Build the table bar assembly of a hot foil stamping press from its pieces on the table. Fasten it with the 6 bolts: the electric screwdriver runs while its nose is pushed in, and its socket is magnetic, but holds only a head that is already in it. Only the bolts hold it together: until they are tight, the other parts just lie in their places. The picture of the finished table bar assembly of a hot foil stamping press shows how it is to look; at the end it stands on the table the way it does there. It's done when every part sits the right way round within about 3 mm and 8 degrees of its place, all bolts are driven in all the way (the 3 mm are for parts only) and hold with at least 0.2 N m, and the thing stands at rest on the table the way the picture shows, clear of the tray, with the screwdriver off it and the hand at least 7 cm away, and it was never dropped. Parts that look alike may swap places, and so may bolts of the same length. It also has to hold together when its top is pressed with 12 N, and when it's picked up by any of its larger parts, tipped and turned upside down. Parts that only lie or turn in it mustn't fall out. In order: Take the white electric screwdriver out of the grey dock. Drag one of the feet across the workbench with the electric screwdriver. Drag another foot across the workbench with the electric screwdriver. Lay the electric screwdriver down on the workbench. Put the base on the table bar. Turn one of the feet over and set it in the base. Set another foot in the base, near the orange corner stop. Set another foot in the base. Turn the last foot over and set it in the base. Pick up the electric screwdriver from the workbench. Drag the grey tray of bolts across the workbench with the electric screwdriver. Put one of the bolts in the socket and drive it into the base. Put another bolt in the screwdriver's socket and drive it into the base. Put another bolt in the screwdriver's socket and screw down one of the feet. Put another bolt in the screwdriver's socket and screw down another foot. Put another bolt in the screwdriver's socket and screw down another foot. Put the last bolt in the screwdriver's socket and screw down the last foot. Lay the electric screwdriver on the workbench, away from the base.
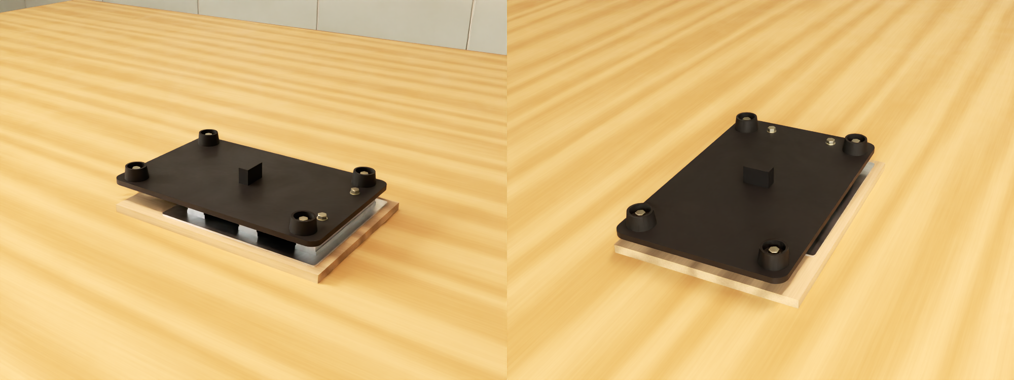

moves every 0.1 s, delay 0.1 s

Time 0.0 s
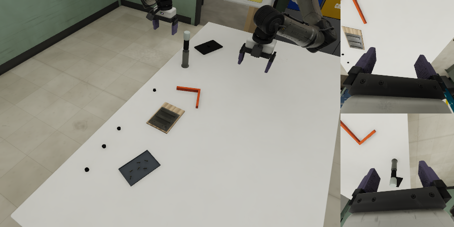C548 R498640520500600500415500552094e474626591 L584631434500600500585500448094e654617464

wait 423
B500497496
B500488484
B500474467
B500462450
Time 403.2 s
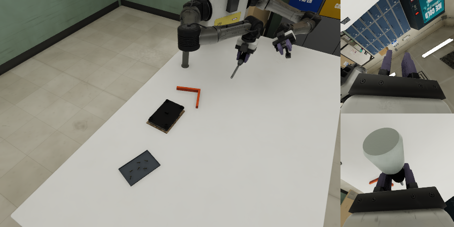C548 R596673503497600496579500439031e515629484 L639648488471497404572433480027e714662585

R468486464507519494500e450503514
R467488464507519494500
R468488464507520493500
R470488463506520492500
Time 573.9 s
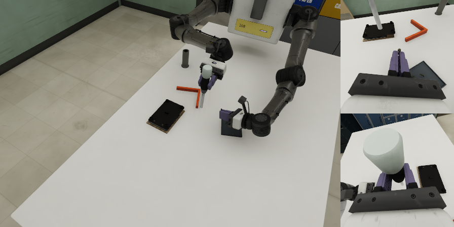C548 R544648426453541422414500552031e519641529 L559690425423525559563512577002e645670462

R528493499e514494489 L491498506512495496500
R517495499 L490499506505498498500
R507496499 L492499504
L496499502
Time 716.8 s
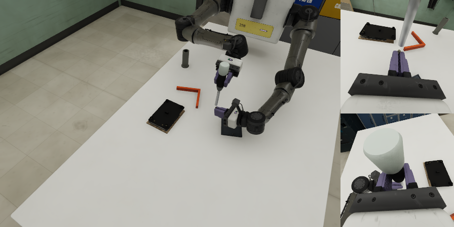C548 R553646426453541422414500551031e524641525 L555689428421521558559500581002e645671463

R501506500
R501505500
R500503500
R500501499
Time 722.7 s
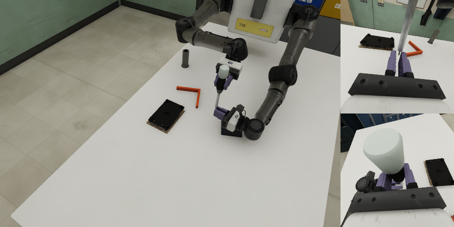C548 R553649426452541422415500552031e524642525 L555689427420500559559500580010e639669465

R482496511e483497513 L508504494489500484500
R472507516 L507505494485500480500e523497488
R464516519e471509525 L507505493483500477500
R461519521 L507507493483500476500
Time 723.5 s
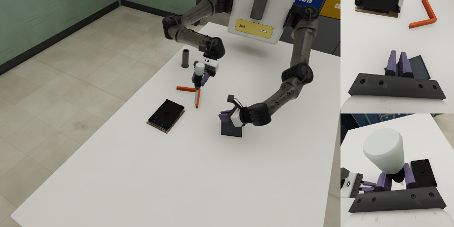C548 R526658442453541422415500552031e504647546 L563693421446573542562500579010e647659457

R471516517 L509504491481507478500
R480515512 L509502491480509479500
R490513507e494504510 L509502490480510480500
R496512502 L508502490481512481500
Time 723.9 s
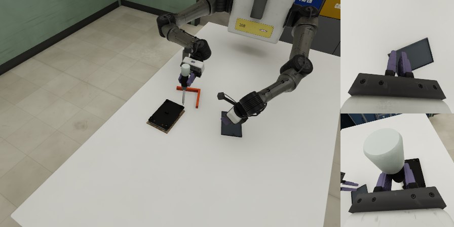C548 R517664447453541422415500552031e499651555 L566694417472593525570502571010e641651458

R499507500 L509501489482515483500
L508500489484519486500e488486505
L510501487488523490500
L509501486494527496500
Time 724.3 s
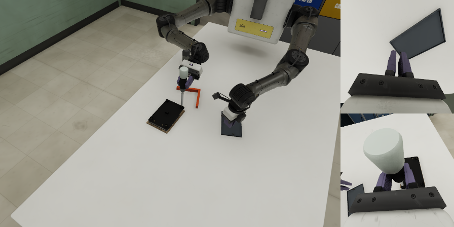C548 R517667448452541422415500552031e499651555 L570694413498600503586500552010e636645460

L510503486499529499500
L509502486500530500500
L507504488500530500500
L503509492500529500500
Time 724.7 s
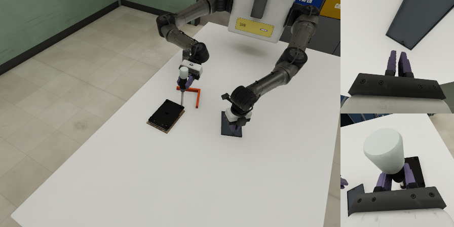C548 R517667448453541422415500552031e499651555 L574695407500600500599500511010e634645461

L501516497500524500500
L501521499500515500500
L501521499500507500500
L500516499
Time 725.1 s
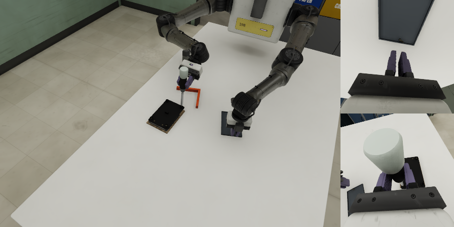C548 R517667448453541422415500552031e499651555 L574703405500600501598500481010e631649464

L499509500
L499503500
hold
hold
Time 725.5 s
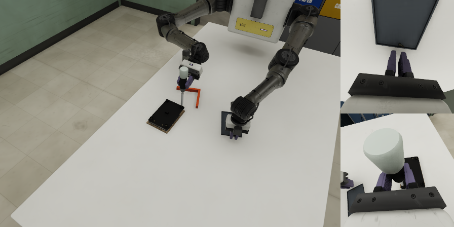C548 R517667448453541422415500552031e499651555 L574706405500600501598500480010e630650464

hold
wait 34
R500500500
R499502501
R499503502
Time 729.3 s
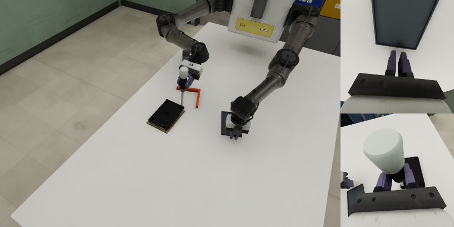C548 R517668448453541422415500552031e499651555 L574706405500600501598500480010e630650464

R499503502
R499503501
R499503500
hold
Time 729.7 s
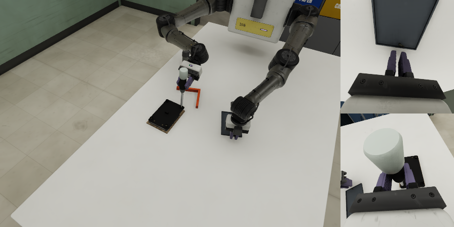C548 R516669448453541422415500552031e498652556 L574706405500600501598500480010e630650464

R500501500
R499501500
hold
hold
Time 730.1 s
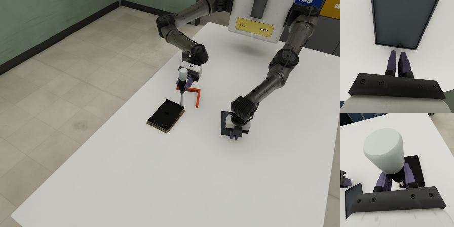C548 R516670448453541422415500552031e498653556 L574706405500600501598500480010e630650464

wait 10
R500500500
hold
R499501500
R499501500
R500502500
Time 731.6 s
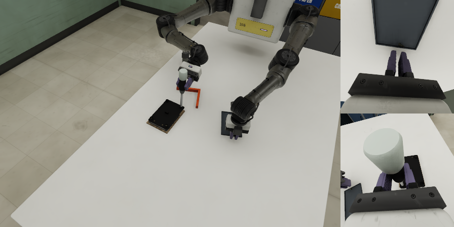C548 R516671448453541422415500552031e498653556 L574706405500600501598500480010e630650464

R500502501
hold
hold
hold
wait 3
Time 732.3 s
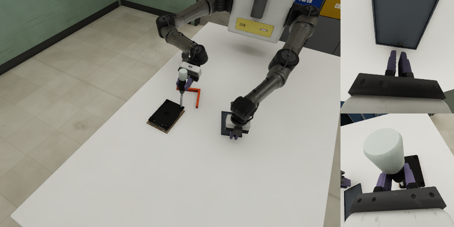C548 R516671449453540422415500552031e498653557 L574706405500600501598500480010e630650464

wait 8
R501502500
R503501499
hold
R500501501
R499501501
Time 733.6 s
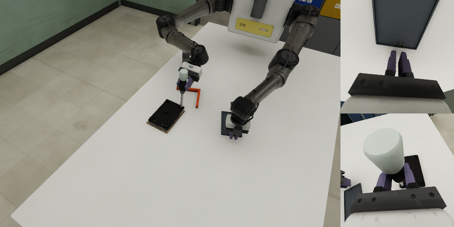C548 R516671448452540422415500552031e499653556 L574706405500600501598500480010e630650464

R500501499
R501501499
R502501501
R501501502
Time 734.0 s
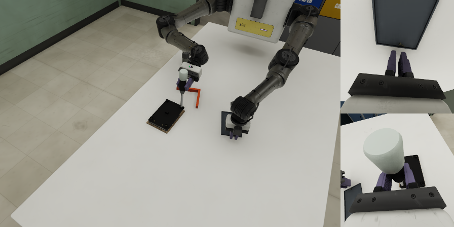C548 R517671448452540422415500552031e499653556 L574706405500600501598500480010e630650464

R498501501
R498501500
R501501500
hold
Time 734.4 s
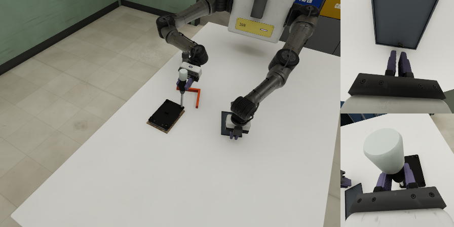C548 R516671448453540422415500552031e499654556 L574706405500600501598500481010e630650464

R500501501
R499501501
hold
R499501501
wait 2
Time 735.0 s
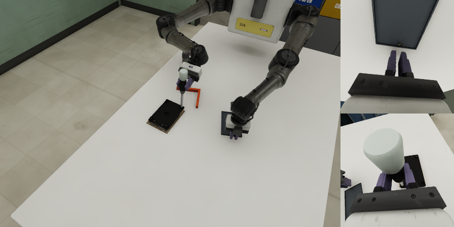C548 R516671449453540422415501552031e498654557 L574706405500600501598500480010e630650464

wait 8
R499503501
R499504501
R500504502
R500504502
R500505502
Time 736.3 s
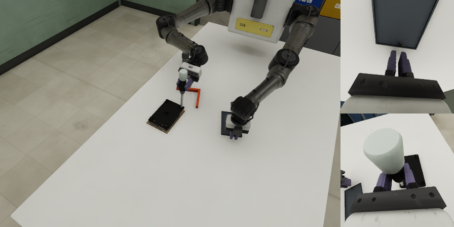C548 R516671449453540421414501552031e498654557 L574706405500600500598500480010e630650464

R500505502
hold
R500505502
hold
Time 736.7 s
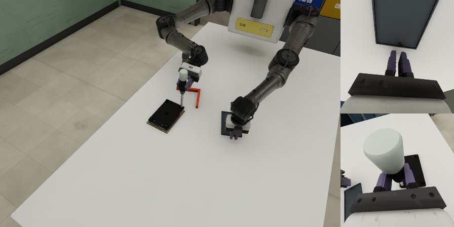C548 R516672449453540421414501552031e498655557 L574706405500600500598500480010e630650464

R500505502
hold
hold
hold
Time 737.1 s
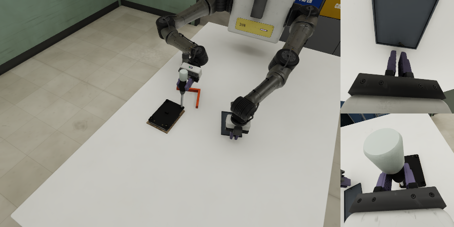C548 R516672449453539421414501552031e498655557 L574706405500600500598500480010e630650464

hold
L501501501
hold
hold
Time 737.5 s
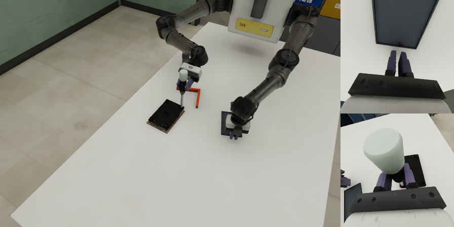C548 R516672449453539421414501552031e498655557 L574706405500600500598500480010e630650464

hold
hold
hold
R500505501
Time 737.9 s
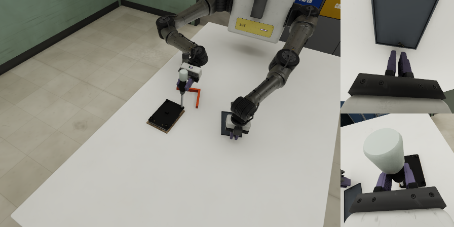C548 R516672449453539421414501552031e498655557 L574706405500600500598500480010e630650464

hold
hold
R500504502
hold
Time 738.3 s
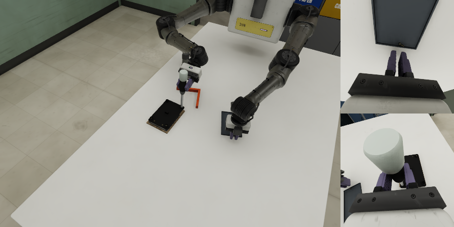C548 R516672449453540421414501552031e499655557 L574706405500600500598500480010e630650464

R500504503
hold
hold
R500505502
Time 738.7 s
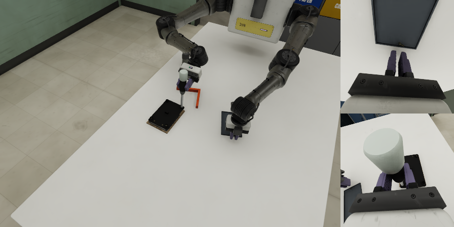C548 R516672449453539421414501552031e498655557 L574706405500600500598500481010e630650464

hold
hold
hold
hold
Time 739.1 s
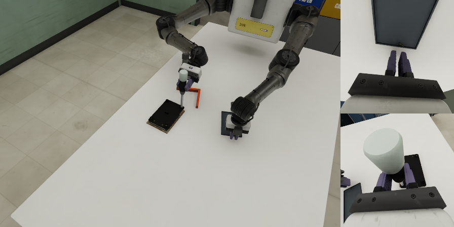C548 R516672449453539421414501552031e498655557 L574706405500600500598500480010e630650464

R500505502
hold
hold
R501504502
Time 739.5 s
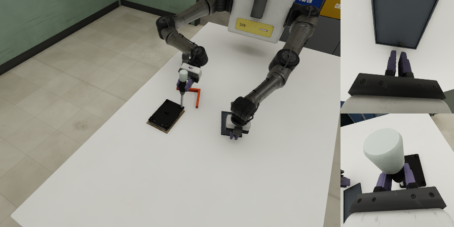C548 R516673449453539421414501552031e499655557 L574706405500600500598500480010e630650464

hold
hold
hold
hold
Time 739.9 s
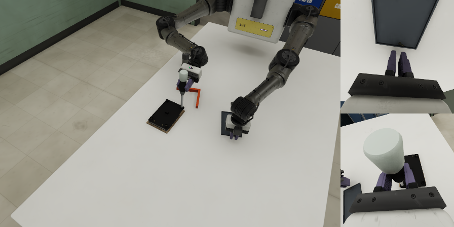C548 R517673449453539421414501552031e499655557 L574706405500600500598500480010e630650464

hold
hold
R501504501
hold
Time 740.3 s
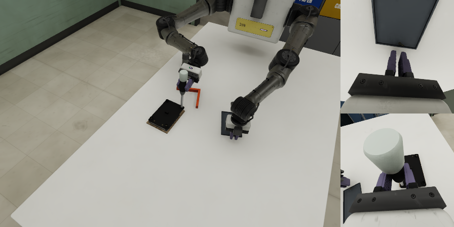C548 R517673449452539421415500552031e499655557 L574706405500600500598500480010e630650464

R501504501
hold
R501505501
hold
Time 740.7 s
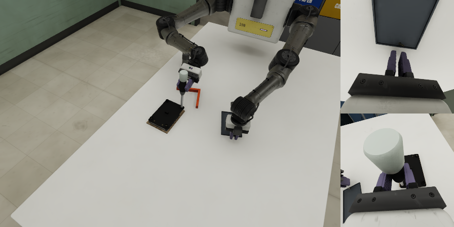C548 R517673449452539421414500552031e499655557 L574706405500600500598500480010e630650464

hold
hold
hold
hold
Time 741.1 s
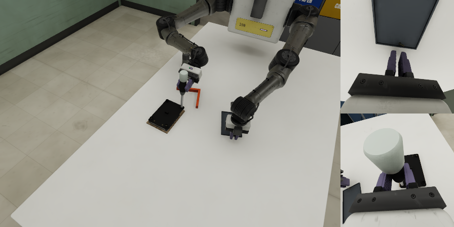C548 R517673449452540421415500552031e499655557 L574706405500600500598500480010e630650464

hold
hold
hold
hold
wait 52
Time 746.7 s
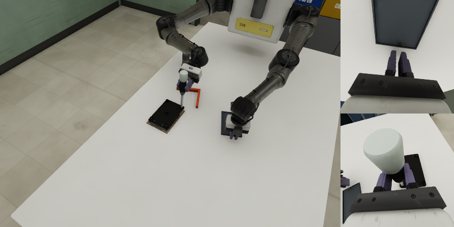C548 R517673449452540422415500552031e499655557 L574706405500600500598500480010e630650464

hold
L500500501500500500497
R501503501501499499500
R501501500501498499500
R501499499501497500500 L501501501
R501498499501496500500 L501501500500500500497
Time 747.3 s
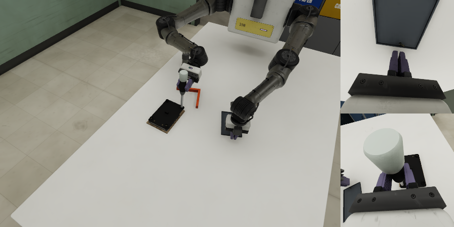C548 R517672449454540421413500550031e498655557 L574706405500600500598500480004e630650464

R500498499
R500498500
R500498500
R500497500
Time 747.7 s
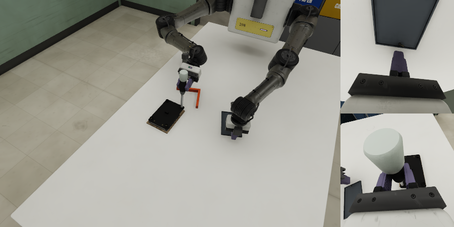C548 R517672448456540420412500548031e498654558 L574706405500600500598500481000e630650464

hold
R499496500
R499495500
R499495500 L500500500500500500514
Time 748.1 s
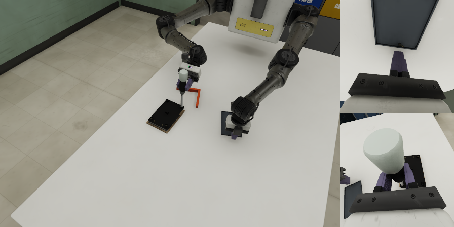C548 R516671448456541420412500548031e498654558 L574706405500600500598500480000e630650464

R500497501 L500501501500500500507
R500496501 L501504504
R499492500 L502506506
R499488500500501500500 L503508507
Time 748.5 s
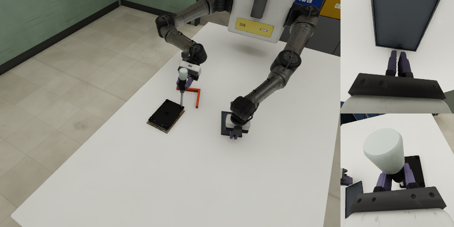C548 R516669449456541420412500548031e498653558 L575707407500600500598500480014e634652462

R500486500500502500500 L502507505500500500497
R500487500500503500500e500491496 L500505503500500500497
R500489500500503500500 Le502499498
R500492500
